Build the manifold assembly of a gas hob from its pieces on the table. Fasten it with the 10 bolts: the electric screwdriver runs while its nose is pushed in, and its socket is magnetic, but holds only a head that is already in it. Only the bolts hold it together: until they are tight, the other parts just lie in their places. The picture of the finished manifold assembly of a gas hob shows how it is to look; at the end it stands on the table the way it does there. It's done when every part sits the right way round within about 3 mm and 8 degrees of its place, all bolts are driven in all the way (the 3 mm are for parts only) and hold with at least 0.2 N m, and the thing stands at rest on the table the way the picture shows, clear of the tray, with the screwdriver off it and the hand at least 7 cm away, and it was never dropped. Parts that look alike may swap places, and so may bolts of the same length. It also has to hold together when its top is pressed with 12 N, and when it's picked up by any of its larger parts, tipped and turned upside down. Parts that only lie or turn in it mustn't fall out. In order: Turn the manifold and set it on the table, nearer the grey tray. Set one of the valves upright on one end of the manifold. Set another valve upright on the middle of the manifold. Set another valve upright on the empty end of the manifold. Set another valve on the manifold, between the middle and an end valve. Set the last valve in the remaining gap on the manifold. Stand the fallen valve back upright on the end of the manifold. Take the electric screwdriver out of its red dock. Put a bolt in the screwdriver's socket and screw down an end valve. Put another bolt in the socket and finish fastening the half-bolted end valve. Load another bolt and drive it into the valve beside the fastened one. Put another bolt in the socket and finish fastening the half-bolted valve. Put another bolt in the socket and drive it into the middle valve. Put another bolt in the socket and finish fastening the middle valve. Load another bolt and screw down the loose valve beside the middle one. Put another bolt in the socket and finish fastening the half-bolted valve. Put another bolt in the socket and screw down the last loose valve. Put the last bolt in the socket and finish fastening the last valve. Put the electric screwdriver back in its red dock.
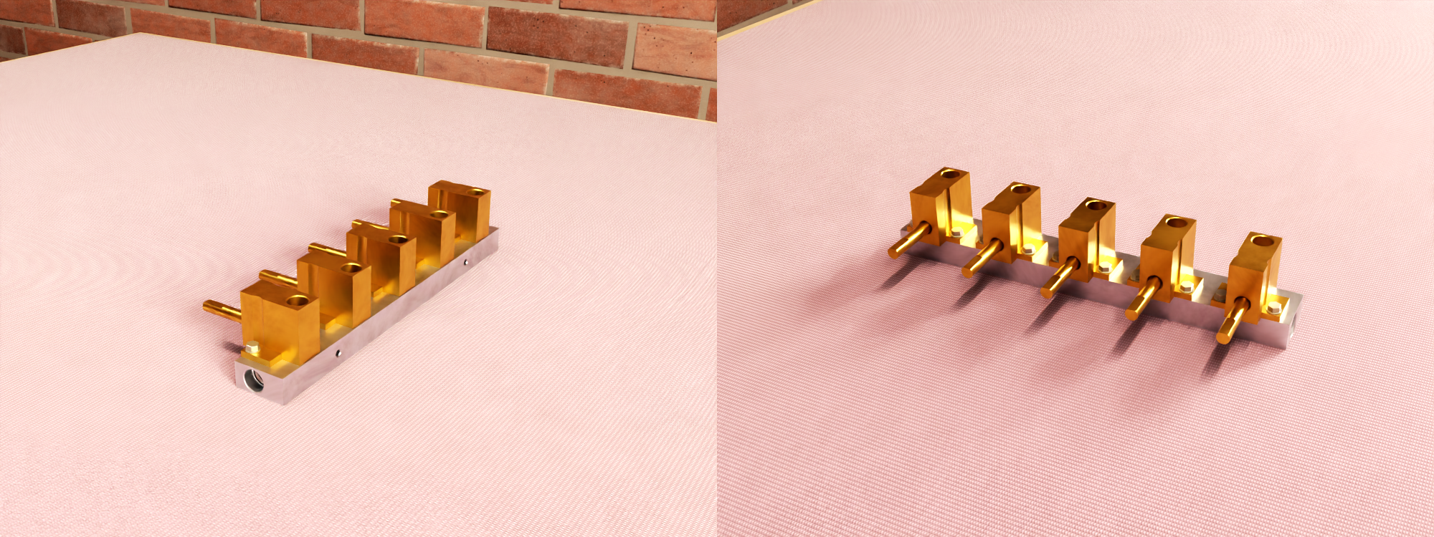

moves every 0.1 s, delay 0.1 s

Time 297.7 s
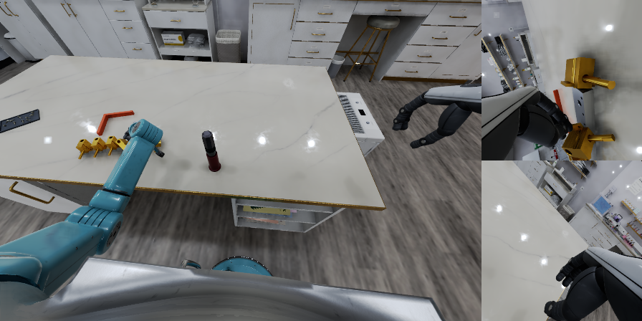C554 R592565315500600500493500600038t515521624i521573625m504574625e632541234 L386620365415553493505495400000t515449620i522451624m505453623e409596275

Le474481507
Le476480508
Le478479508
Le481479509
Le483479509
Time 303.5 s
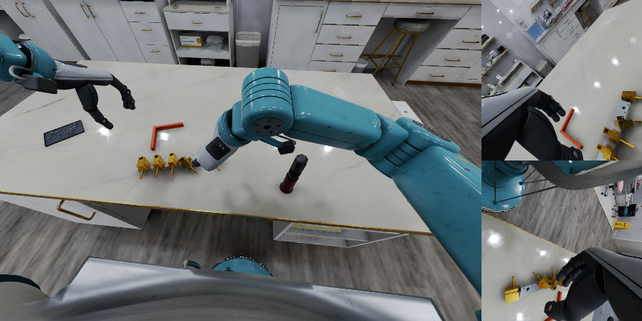C555 R483581317485571569425538445038t515520624i521573625m504574625e570557299 L424565334499600500472500404060t515491625i521415626m504416626e364545267

B512552500
B511546501
B509539501
B507530500
B505522500
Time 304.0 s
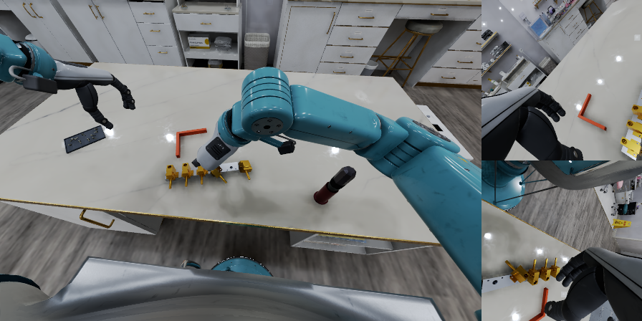C555 R483581317485571569425538445038t515520624i521573625m504574625e572557298 L424565335500600500472500404060t515491625i521415626m504416626e366545266

B503513500
hold
hold
hold
hold
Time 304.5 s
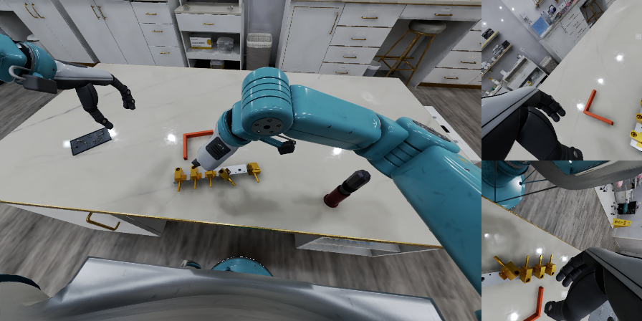C554 R483581317485571569425538445038t515520624i521573625m504574625e573557298 L424565335499600500472500404060t515491625i521415626m504416626e367545266

hold
hold
R500500500
hold
hold
hold
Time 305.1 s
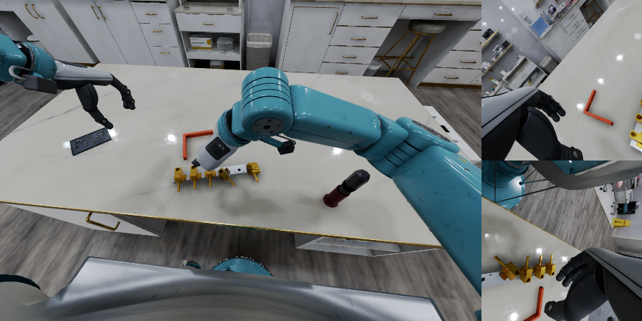C554 R483581317485571569425538445038t515520624i521573625m504574625e573557298 L424565335499600500472500404060t515491625i521415626m504416626e367545266

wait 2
R500504500
R501508501
R502516501
R502524500
R502533499
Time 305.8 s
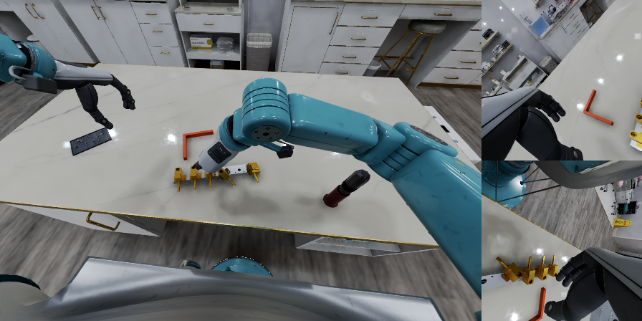C554 R483587317485571569425538445038t515520624i521573625m504574625e574561296 L424565335499600500472500404060t515491625i521415626m504416626e367545266

R502538500
R502536500
R501530501500501500500
R500521500
R500513500
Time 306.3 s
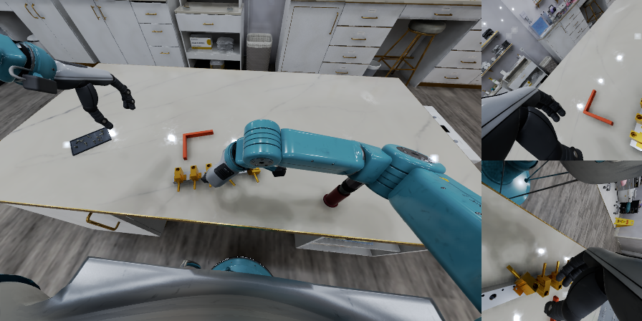C554 R484603317486571569425538446038t515520624i521573625m504574625e576570292 L424565335499600500472500404060t515491625i521415626m504416626e367545266

R500506500
R500502500
hold
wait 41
R501500501
R503500501 B499502500
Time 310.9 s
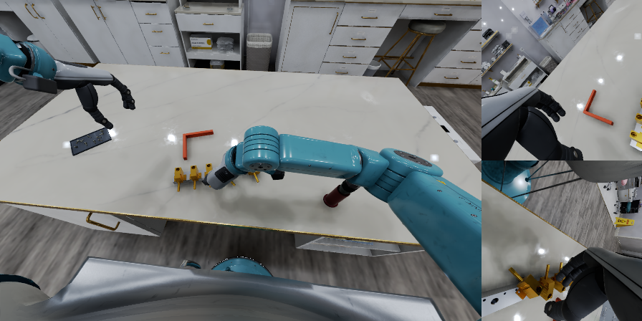C554 R484605318486571569425538446038t515520624i521573625m504574625e576570291 L424565335499600500472500404060t515491625i521415626m504416626e367545266

R504500502 B497504500
R505500503 B496506500
R507500505 B495507500
R509500506 B494508500
R511500507 B493509500
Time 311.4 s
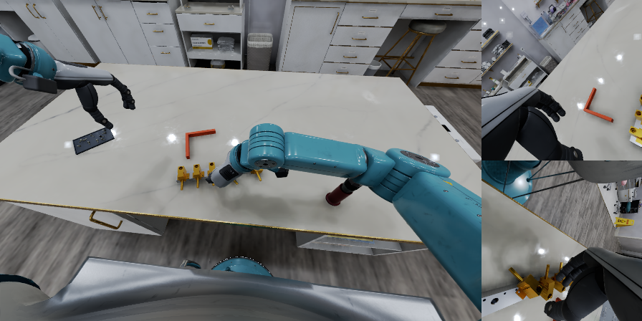C555 R487605319486571569425538446038t515520624i521573625m504574625e579570291 L424565335499600500472500404060t515491625i521415626m504416626e367545266

R512500507 B492511500
R512500507 B491512500
R512500508 B491512500
R514500508 B491512500
R515500509 B491513500
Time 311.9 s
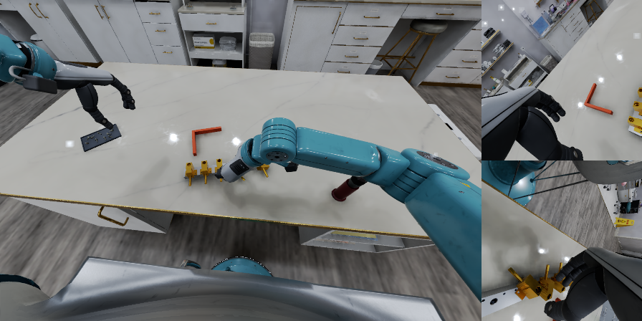C554 R494605323486571569425538446038t515520624i521573625m504574625e585568289 L424565335499600500472500404060t515491625i521415626m504416626e367545266

R514500508 B491513500
R513500508 B491512500
R512500508 B491512500
R512500508 B492511500
R511500507 B493510500
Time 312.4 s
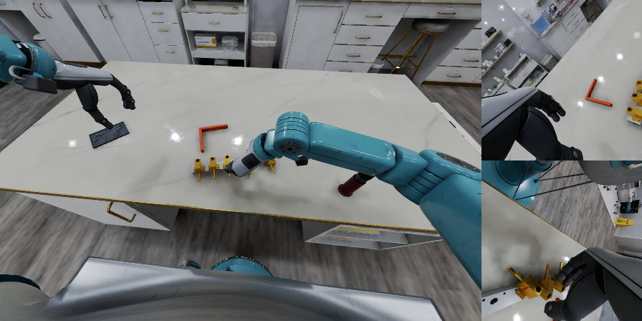C554 R501605328486571569425538446038t515520624i521573625m504574625e591567287 L424565335499600500472500404060t515491625i521415626m504416626e367545266

R510500506 B494509500
R509500505 B494508500
R506500504 B495506500
R505500503 B497504500
R504500502 B498503500
